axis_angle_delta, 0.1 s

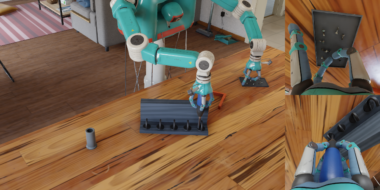R 568 -295 906, 1 1 -100, -75 66 0, 28, tips 0 -20 123, 20 0 122, 0 21 123, -21 0 122. L 492 279 779, 0 0 -100, 100 7 0, 4, tips 0 9 111, 92 0 112, 0 -9 111, -96 0 109. Base. Camera 1241 -1269 1702, -62 57 -54, 68 73 0

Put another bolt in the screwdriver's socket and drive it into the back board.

right position: 0.0 0.0 -0.3; rotation: 0.04 -0.99 0.16 0.2; gripper: 1.3; thumb: 0.1 3.2 -2.1; index: -4.2 -0.2 -3.5; middle: 0.5 -4.2 -3.4; ring: 3.9 -0.2 -3.1
left position: 0.0 0.0 0.0; thumb: 0.0 0.0 0.0; index: 0.4 0.0 -0.4; middle: 0.0 0.0 0.0; ring: -0.1 0.0 -0.1
base: 0.0 0.0 0.0
